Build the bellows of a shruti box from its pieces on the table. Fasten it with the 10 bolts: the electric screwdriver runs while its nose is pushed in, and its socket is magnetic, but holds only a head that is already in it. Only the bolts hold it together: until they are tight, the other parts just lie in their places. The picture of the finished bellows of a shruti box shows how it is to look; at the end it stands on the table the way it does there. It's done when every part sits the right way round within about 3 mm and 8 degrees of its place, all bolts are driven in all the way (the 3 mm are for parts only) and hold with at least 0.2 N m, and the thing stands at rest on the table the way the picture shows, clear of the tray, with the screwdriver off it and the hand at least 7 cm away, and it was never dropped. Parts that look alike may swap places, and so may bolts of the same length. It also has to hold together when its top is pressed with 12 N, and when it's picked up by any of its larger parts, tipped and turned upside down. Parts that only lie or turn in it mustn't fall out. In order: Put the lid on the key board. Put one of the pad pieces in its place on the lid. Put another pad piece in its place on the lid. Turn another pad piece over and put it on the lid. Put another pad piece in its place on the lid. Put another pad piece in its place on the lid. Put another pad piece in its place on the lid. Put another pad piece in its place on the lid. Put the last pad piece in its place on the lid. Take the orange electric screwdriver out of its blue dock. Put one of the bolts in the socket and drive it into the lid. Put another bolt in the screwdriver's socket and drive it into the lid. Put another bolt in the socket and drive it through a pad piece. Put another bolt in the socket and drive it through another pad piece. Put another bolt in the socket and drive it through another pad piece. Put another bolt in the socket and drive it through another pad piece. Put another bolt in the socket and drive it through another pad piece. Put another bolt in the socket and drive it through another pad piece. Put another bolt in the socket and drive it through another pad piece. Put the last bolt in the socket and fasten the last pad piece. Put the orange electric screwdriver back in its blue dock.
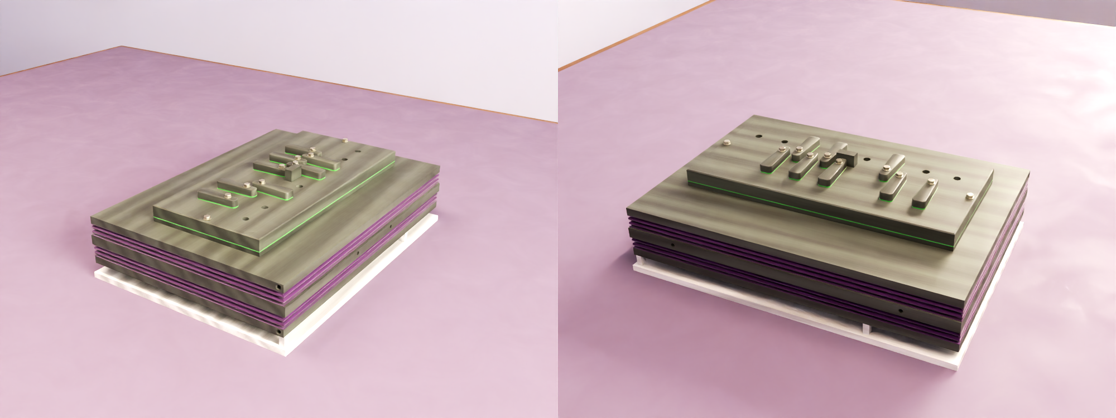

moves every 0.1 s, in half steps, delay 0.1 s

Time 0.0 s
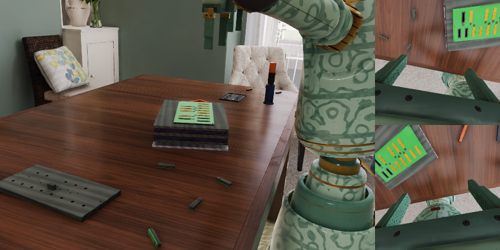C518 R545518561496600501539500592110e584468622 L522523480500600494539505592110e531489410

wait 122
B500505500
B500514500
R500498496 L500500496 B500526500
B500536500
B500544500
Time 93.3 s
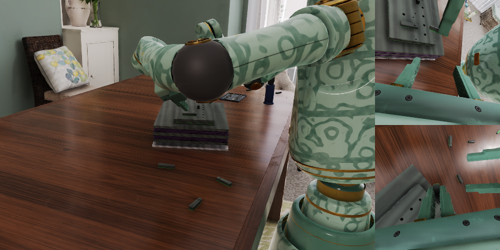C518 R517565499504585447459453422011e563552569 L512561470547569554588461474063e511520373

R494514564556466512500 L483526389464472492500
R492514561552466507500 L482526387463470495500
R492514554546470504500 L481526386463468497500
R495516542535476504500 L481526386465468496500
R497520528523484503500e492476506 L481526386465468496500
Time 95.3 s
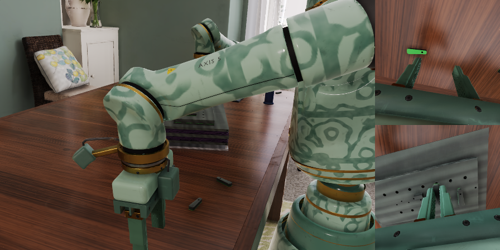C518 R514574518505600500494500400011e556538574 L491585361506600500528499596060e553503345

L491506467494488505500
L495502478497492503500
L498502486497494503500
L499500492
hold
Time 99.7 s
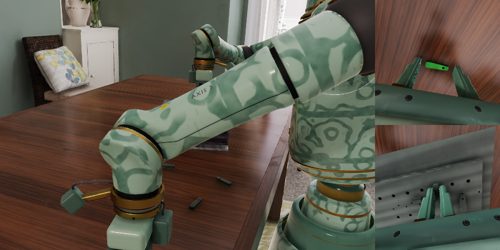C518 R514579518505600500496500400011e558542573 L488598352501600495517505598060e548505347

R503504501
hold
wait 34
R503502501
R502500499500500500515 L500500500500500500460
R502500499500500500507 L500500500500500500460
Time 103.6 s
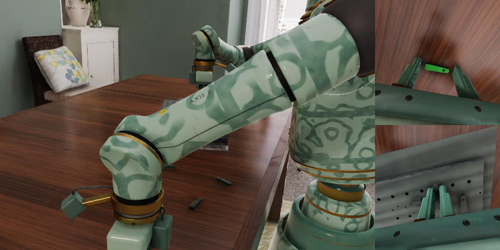C518 R514579518505600500496500400011e558543573 L487599352501600495518505598057e548505347

L501500502500500500460
L503498501500498500490
R501496502 L503496501500498500490
R501480502 L500476500500500500490
R500462500497500499509 L501456506502496499500e519496494
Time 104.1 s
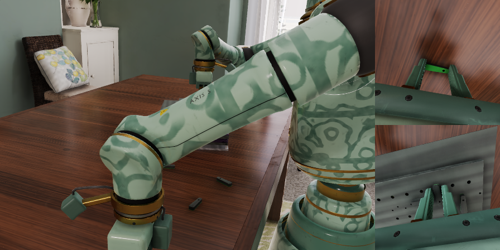C518 R514579518505600500496500400018e558542573 L488599352501600495517505598042e548505347

R489450496483500501500 L500450533504476498500
R476448491465502500500e511514504 L498456563506456499500
R466458487450504501500 L499464584509442496500
R459464483441504500500 L499468595511436495500
R461466482436504500500 L501472598515436493500
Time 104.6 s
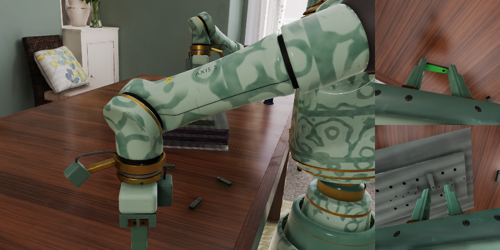C518 R510568516504597478494478403027e559542574 L487588364503600499489501599042e551504346

R463466482435504501500 L501472603519440494500
R462466484436504500500e516550467 L497472605521446493500
R461462487436504500500 L494470608523450492500
R462460489436502500500 L497468614526454488500
R462458493436502500500 L500466616529458487500
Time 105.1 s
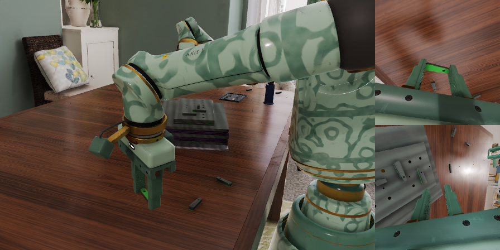C518 R499558511503565424491425435027e563556566 L485579393506598519437489577042e546505347

R463460495436504500500 L503464617529464487500
R463460495438504499500 L502464616531466486500
R467464495447502500500 L501466614531468486500
R472472495458500499500 L499468610533470485500
R479480497469502499500 L498466606532472483500
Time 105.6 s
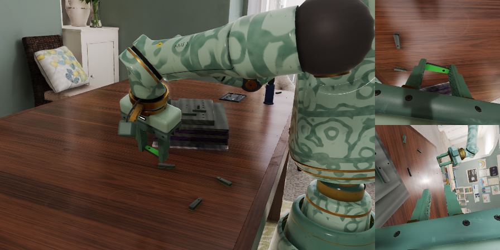C518 R489548509502518402490402482027e561558557 L485570422508589546415482549042e538507350

R486484498478502499500 L498462606531472481500
R493490499485500500500 L499460610533474481500
R496492502489500500500 L500460612535476480500
R498496501493500499500 L498462611537478479500e457514526
R499498498496500500500 L495464610537480479500
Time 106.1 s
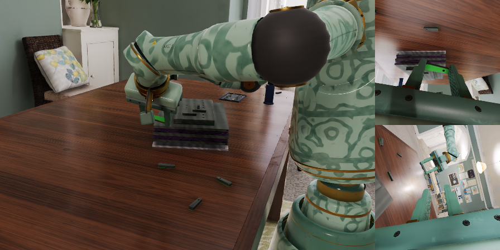C518 R486544509501501400490401499027e560558555 L484561450509570571403489523042e528512356

R499498498 L496464612539484480500
L502466616544486480500
L502462616549488482500
L498458611552492485500
L494460599552496489500e472580550
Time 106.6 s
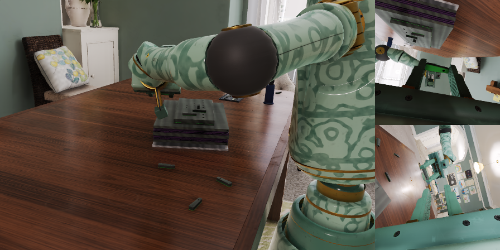C518 R486544508501500400490401500027e559558554 L484552479509537592400502509042e516521367

L496466588549496491500e488600551
L497474565539496493500
L497482547529496496500e507580541
L497488532519498498500
L498492521513498499500
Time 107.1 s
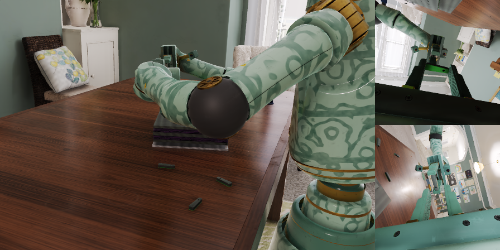C518 R486544508501500400490401500027e559557554 L483545497509503600401506509042e515541379

L499492513509498500500e507530516
L500494509
L501498506503500501500
hold
hold
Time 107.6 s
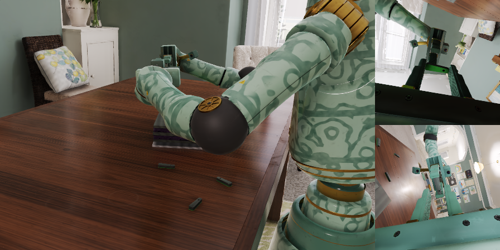C518 R486544508501500400490401500027e559557554 L483544500509498600401506509042e516545381

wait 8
L502498499
R501498488
R500500471
R499502463
R498502466
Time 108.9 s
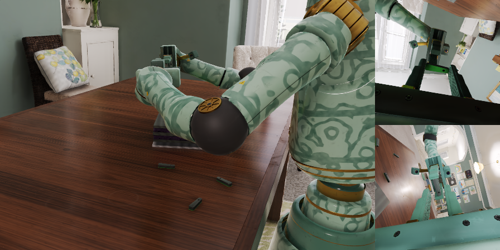C518 R486544506501500400490401500027e559558553 L483544500509498600401506509042e516545381

R497500473
R499500478
R499500483
R501500488
R501500493
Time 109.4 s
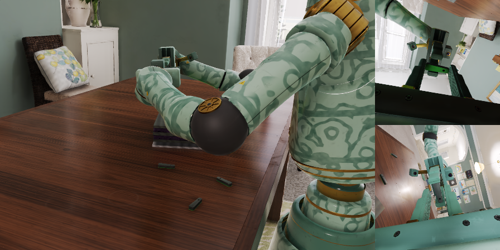C518 R485545499501500400490401500027e559558548 L483544500509498600401506509042e516545381

hold
hold
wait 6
R503498501498500501474
hold
hold
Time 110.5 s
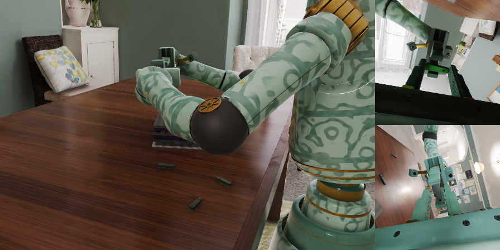C518 R485545498501499400490400501011e559559548 L483544500509498600401506509042e516545381

hold
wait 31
L500498500502500499516
hold
L502498499500500500500
hold
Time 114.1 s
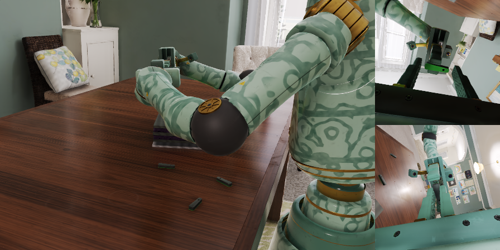C518 R485545498501499400490400501010e559559548 L483544500509497600401506509058e516545381

hold
R501500513501500497500 L501500487
R501500532504500494500 L500502467500500500470e522510481
R507504534511502480500 L501508449493500508500e530506469
R511510519518502461500 L504520441483502521500
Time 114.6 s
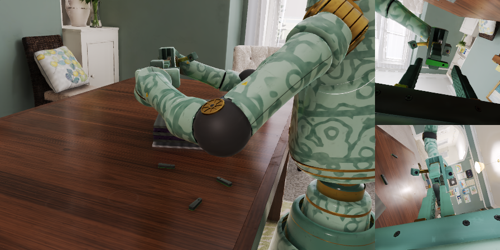C518 R485545502501501400487401499010e559558552 L483544496509498600401506509028e520546377

R513514505523504450500 L505530447472504535500
R514516502527508444500 L502538462463506543500
R515518504528512441500 L502542471460510547500
R514518507528514441500 L503544472458514548500
R513518505529516443500e500482533 L503544468458518548500
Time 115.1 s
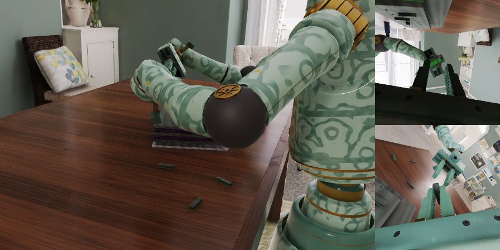C518 R489550505500523403441421481010e561556562 L484552485509530595405475517028e519535370

R513516505529520443500 L505542467457522546500
R512516503529524443500 L506544469456526544500
R515516504530526445500 L504544470457528541500
R515518504529530447500 L506542469457530537500
R513516505528532450500 L507540468457532535500
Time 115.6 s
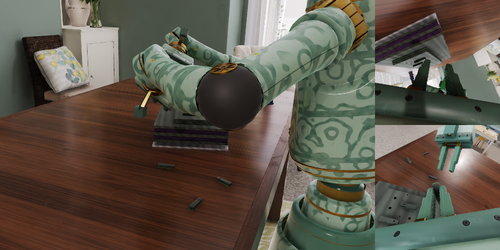C518 R493555506499546411410462481010e561551569 L485562478509563577425453547028e517530370

R511516506529536452500 L507538466457536535500
R511516506530538454500 L506538464457540531500
R512516508530540456500 L505538463457542526500
R514514507529542456500 L504538465456542524500
R513514509528546461500 L504536465457544522500
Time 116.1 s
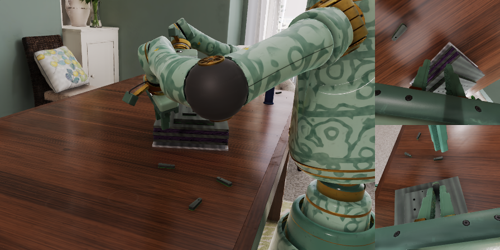C518 R497559508497568427401506509010e560542576 L487573470506589545461461583028e512528374

R513514509529548463500 L504534465457546517500
R513514509530548464500 L503532468459544512500
R514514507529550467500e485460500 L502528471464538508500
R514512507529552472500 L501522478471530504500
R514510507530554473500 L503516481479522503500
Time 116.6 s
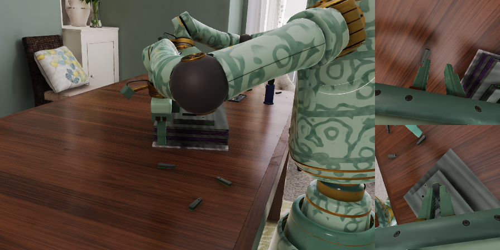C518 R501563510496586449421529554010e556531579 L488583462503600509502491600028e507528382

R515510509531556477500 L503510488486516502500
R514510507530558480500 L500506491491510500500
R514510507530558484500 L500504496494506501500
R513510509529558487500 L500502496496504500500
R513510509526554490500
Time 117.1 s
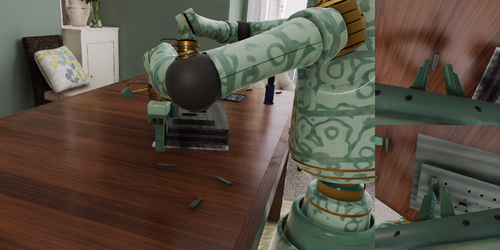C518 R505567511495598480470518594010e551516576 L488586459501600495516505599028e505528386

R512510508524548494500 L502500499
R509516505521538497500e487484482
R506522504514526498500
R503524503506514499500
R501522502503506501500
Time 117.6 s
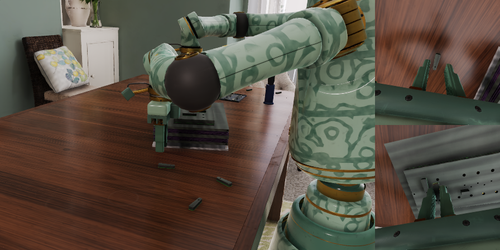C518 R507571513496600498503502600010e548512573 L489586458502600495517505598028e505529386

R501516502
R501510502500500500500
R501506502
hold
hold
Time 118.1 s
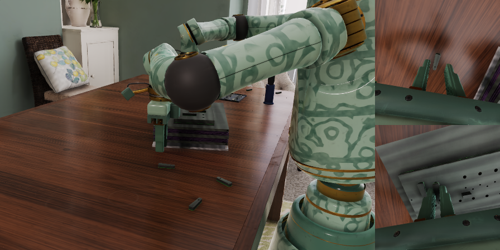C518 R507575513496600500506501600010e548514572 L488586459502600495517505598028e505528386

R502498499
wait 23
R500502500 L500506500
R499508498500498500500 L500524500
R498514496500496500500 L503540501500502500500
R499514498 L504542498
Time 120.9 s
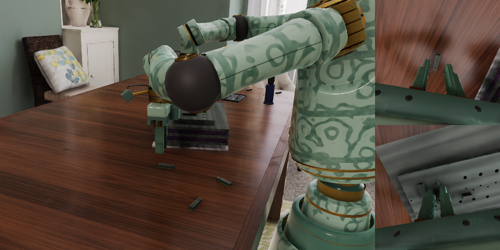C518 R507576513496600499505501600010e548515572 L488588459502600495517505598028e505530386

R502512499 L503538497
R502510499 L502528499
R501510497 L501520502
R501510497 L500512500
R502508499 L499506498
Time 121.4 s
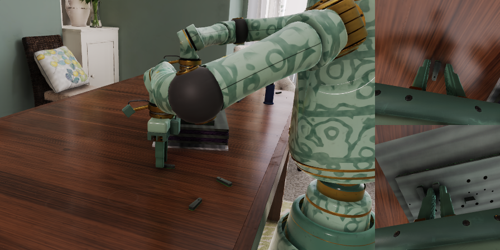C518 R507579513496600499504501600010e548517572 L489598458502600495518505598028e506534387

L500502500
hold
hold
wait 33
R502504499
R502502499499500498514 L502500499500500500472
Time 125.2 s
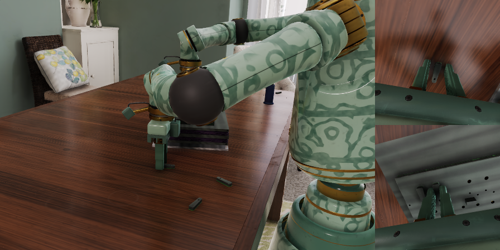C518 R507579513495600500504501600010e548517572 L489598458502600495517505598028e506535387

R502502499499500498507
hold
L500498500
R501494502 L500494500
R501476502 L501478502
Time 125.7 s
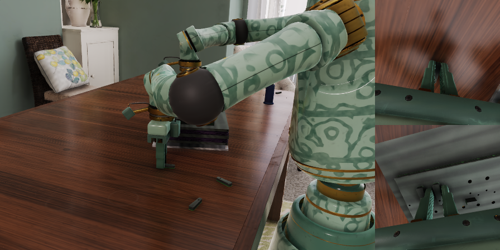C518 R507579513496600499504501600017e548517572 L489598458502600495517505598010e506534387

R504456509500498500511 L500458509
R517450538500494500500 L497438528498498501500
R530456572500490500500 L498426549500496500500
R539468592500488500500 L501422570500494500500e466472560
R545476598500486500500 L503424575500494500500
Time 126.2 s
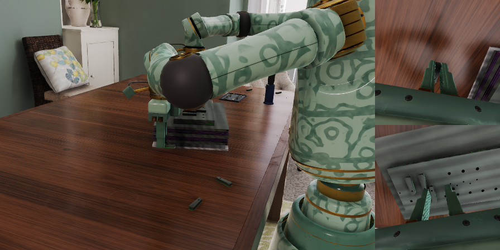C518 R511570523496600499499501600028e552511579 L488584466502600495515505599010e503529391

R548486601502486499500 L502428576500494500500
R547492604502486499500e578508570 L499434571500494500500
R546494602501486497500 L497440565500494500500
R546494598501486497500 L496450554500496500500
R544490597500486500500 L497462541500496500500
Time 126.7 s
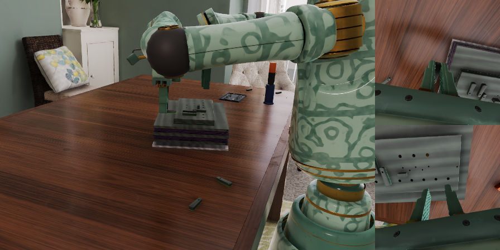C518 R524566552496600498485501599028e576511601 L488566486502600494510505599010e494518412

R542490597500486500500 L498472529
R540494598502486499500 L498482521
R540500598501486497500 L499488513
R543502599501486497500 L501492508500498500500
R547504599502486499500 L503494507
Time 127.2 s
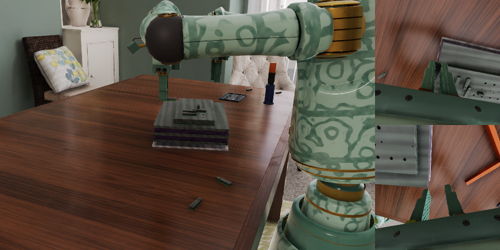C518 R533565575496600497474501597028e594511609 L487561491502600494508506599010e493514417

R549504599502486499500
R547506599500488500500
R545506600500488500500
R545506600502486499500
R546506602502486499500
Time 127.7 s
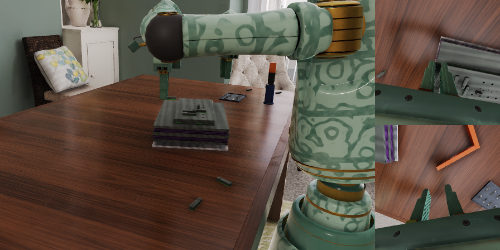C518 R547567604496600497461501592028e617512612 L487561491502600494508506600010e493514418

R547508604501486502500
R548512606501486502500
R546518602502486499500
R544528597502486499500
R542536593502488499500
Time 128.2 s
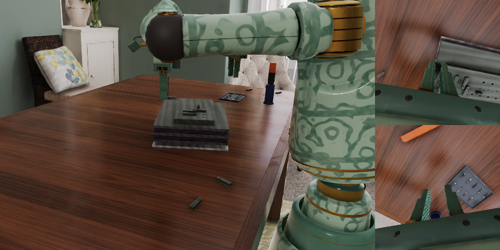C518 R559571631496600496450501586028e627511611 L487561491502600494508506600010e493514418

R539542592503488501500
R537548586501488502500
R534550579503488501500
R531546567502490499500
R524534553502492499500
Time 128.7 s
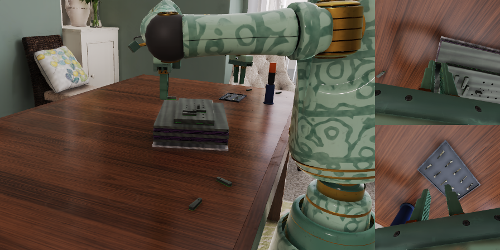C518 R568582652496600496441501581028e626514611 L487561491502600494508506600010e493514418

R517524536503494501500
R511518524503496501500
R506512517
R503508512500498500500
R501504508
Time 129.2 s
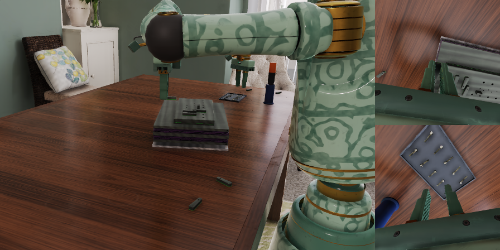C518 R572588660497600496438501579028e622517611 L487561491502600494508506600010e493514418

R501502502
hold
hold
hold
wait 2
B500495500
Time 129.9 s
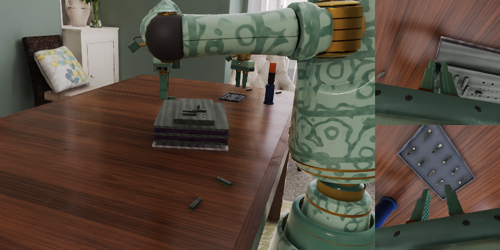C518 R572588661497600496438501578028e621517611 L487561491502600494508506600010e493514418

B500485500
B500474500
B500464500
B500456500
B500452501
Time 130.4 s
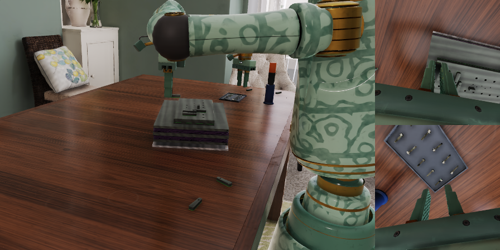C518 R575588670497600497438501578028e625517620 L491561501502600494508505600010e497514427

B500450501
B500450500
B500453500
B500460500
B500469500
